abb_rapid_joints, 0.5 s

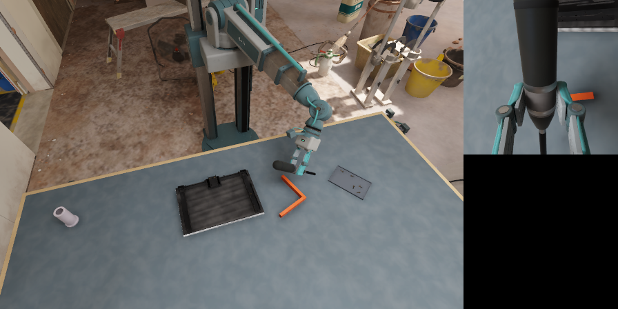R joints -19 78 75 75 -45 -64 -64, 724 73 126, 48 -51 -71, -88 -27 -40, 34. Torso joints 690. Base. Camera 1177 -277 909, -59 14 -79, 27 96 -3
MoveAbsJ [-18.6,77.5,74.9,74.9,-45.1,-63.7,-64.4], vmax, fine, tool0;
g_MoveTo 33.7;
Set_torso [690.0];
Set_base [0.0,0.0,0.0];

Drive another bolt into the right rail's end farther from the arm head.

MoveAbsJ [-21.6,80.7,127.0,127.0,-22.6,-85.1,-45.3], vmax, fine, tool0;
g_MoveTo 0.0;
